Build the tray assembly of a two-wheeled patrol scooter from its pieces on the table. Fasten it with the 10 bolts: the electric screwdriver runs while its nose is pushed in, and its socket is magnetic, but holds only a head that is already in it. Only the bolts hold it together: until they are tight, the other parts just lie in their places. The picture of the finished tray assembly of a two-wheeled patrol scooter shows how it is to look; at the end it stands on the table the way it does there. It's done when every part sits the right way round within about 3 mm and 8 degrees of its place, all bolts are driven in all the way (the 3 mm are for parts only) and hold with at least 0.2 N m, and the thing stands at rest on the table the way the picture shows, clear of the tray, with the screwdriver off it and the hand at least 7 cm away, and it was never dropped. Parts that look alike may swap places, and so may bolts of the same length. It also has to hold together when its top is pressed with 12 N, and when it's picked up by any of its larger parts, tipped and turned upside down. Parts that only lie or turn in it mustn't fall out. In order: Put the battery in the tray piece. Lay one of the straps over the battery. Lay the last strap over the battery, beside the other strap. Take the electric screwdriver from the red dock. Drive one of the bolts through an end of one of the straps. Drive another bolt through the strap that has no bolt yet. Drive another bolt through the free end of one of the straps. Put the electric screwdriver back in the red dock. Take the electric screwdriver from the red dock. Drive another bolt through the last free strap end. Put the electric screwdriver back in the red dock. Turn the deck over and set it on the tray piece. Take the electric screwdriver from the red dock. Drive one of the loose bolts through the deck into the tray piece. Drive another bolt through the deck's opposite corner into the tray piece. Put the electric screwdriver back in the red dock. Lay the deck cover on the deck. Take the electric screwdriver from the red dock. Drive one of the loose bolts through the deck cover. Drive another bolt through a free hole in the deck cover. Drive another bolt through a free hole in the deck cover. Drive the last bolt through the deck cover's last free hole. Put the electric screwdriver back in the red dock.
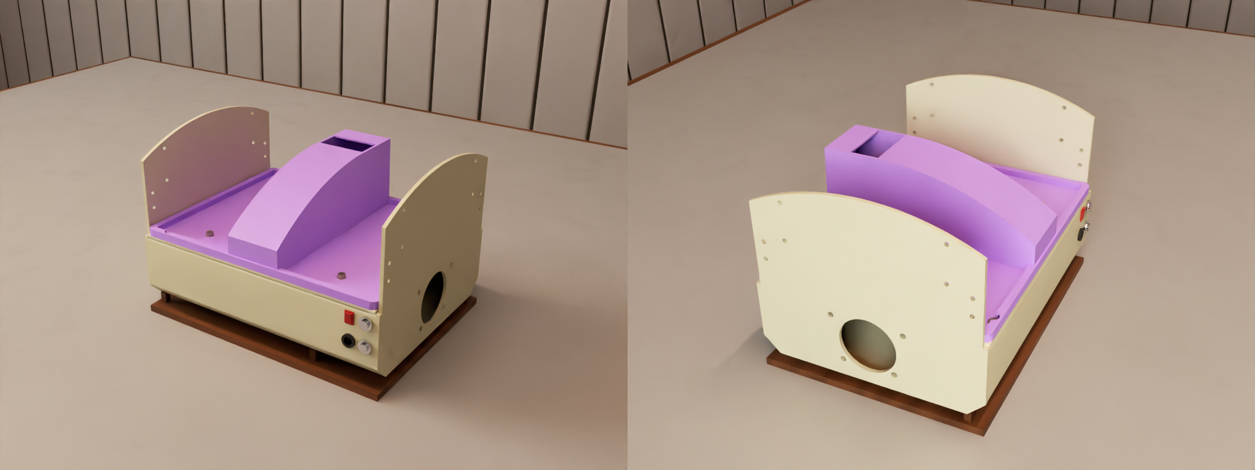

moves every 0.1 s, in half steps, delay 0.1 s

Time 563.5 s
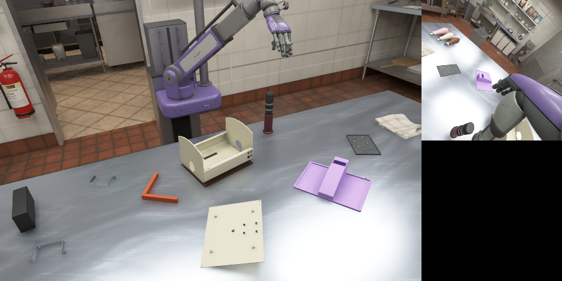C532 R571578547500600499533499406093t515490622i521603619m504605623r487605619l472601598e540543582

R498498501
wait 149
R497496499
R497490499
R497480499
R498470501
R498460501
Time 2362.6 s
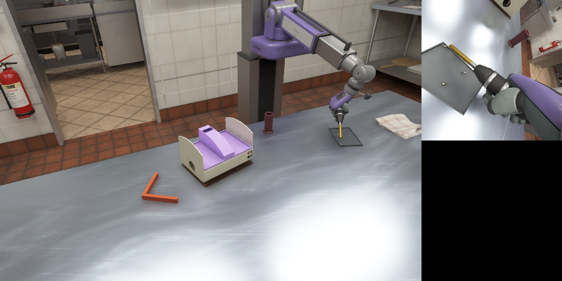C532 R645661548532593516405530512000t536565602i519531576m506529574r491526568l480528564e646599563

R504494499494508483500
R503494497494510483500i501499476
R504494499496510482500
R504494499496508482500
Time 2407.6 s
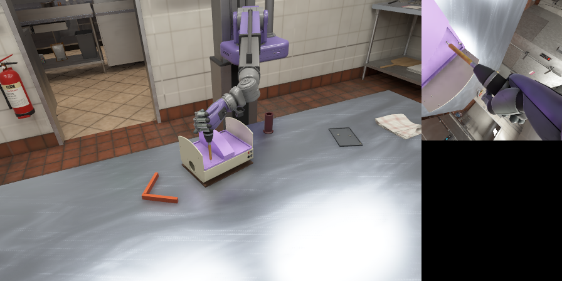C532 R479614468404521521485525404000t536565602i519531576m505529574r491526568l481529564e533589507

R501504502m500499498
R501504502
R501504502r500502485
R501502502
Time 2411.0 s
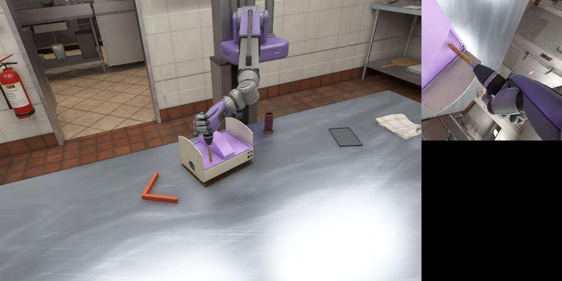C532 R479616467404521520485525404000t536565602i519531576m505529574r492526568l481529565e533590507

hold
R501498504l503501499
R500498506l504501499
hold
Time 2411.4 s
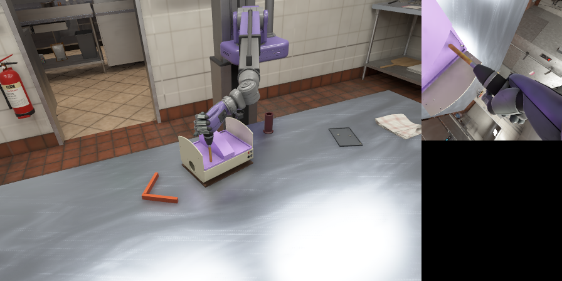C532 R479616468404521520485525404000t536565602i519531576m506529574r491526568l481529565e533590507

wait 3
Rl503501499
Rm500500497l504501499
hold
hold
Rl503501499
Rl504501499
Rr500502485l503501499
Rt498507496l504502499
hold
Rm499499497l503501499
R500500500l504501499
hold
R499502503t498507495l503501499
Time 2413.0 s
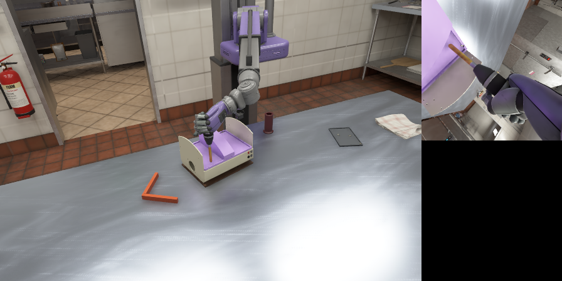C532 R479616468404521521485525404000t536565602i519531576m505529574r492526568l481529565e533590507

Rl504501499
Rm501500498
hold
Rl503501498
Rl504501498
R500500500l503501498
hold
Ri501499477l504501499
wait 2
Rl503501498
R501502502l504501498
Rl503501498
R498502501
R498504501i500499477l504501498
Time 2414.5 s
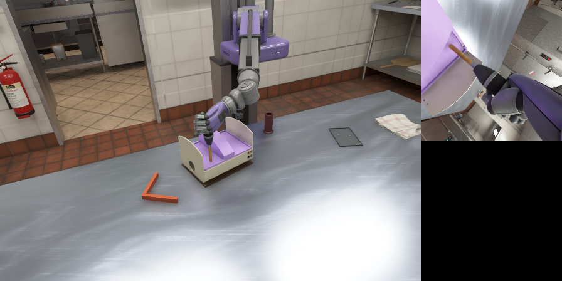C532 R479616468405522520485525404000t537565601i519531576m506529574r492526568l481529564e533591507

hold
hold
Rt497507496l503501499
Rl504501499
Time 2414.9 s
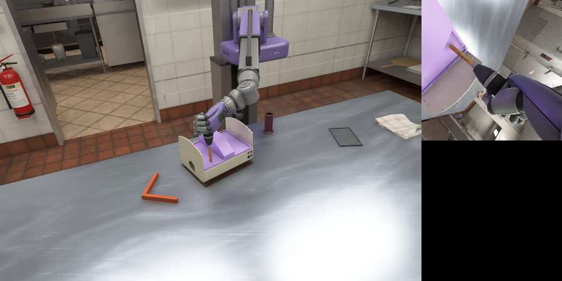C532 R479617468405522520485525404000t537565601i519531576m506529574r492526568l481529564e533591507

Rl503501499
R501504502l504501498
Rl503501498
hold
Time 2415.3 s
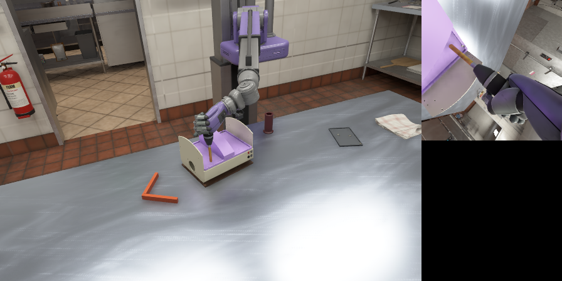C532 R479617468405522520485525404000t536565601i519531576m506529574r492526568l481529564e533591508

Rl504501498
Rm499500498
R500504500
hold
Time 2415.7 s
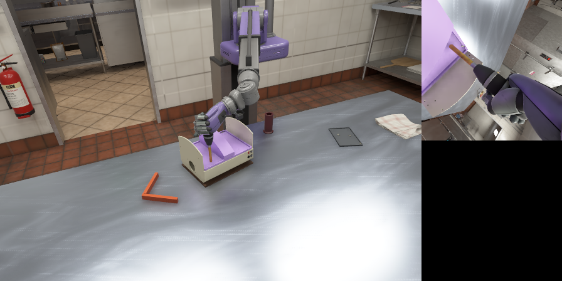C532 R479617468405522520485525404000t536565601i519531576m505529574r492526568l481529564e533591507

Rl503501499
hold
Rm501501498l504501498
hold
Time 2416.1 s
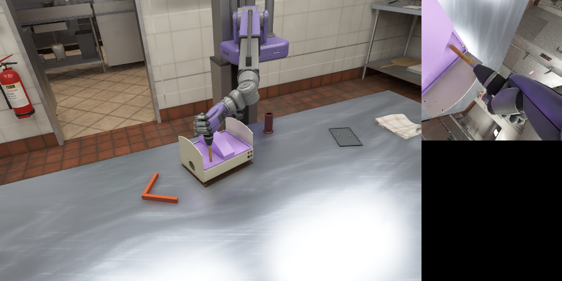C532 R479617468405522520485525404000t536565601i519531576m505529574r492526568l481529565e533591507

hold
hold
Rm500500497l503501499
Rl504501498
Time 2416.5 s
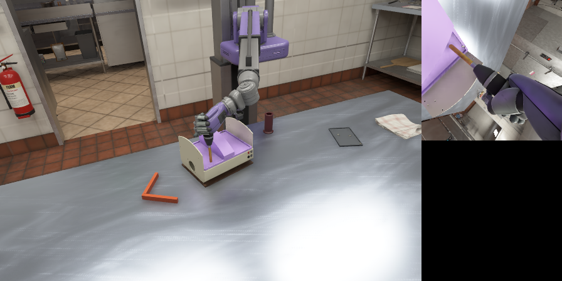C532 R479617468405522520485525404000t536565601i519531576m506529574r492526568l481529564e533591507

Rl503501499
Ri501499477l504501498
hold
hold
R499504503m500499497
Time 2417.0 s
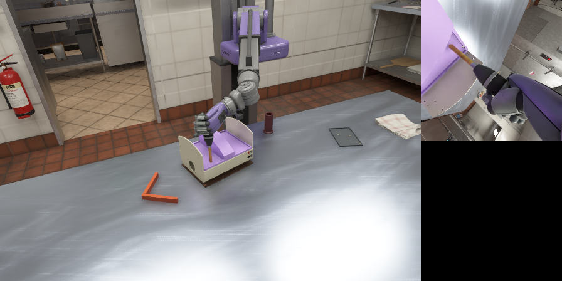C532 R479617468405522520485525404000t536565601i519531576m505529574r492526568l481529564e533591507

Rt498508496
hold
R500504500
hold
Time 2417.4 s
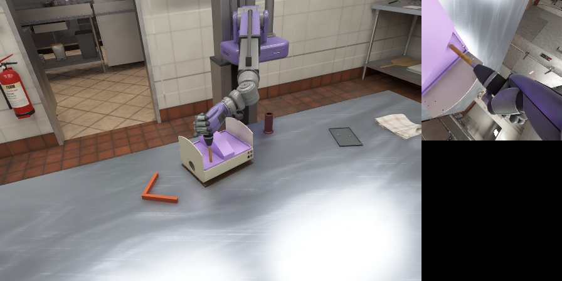C532 R479617468405522520485525404000t536565603i519531576m505529574r492526568l481529564e533591508

hold
hold
Rt498508494
R501504502
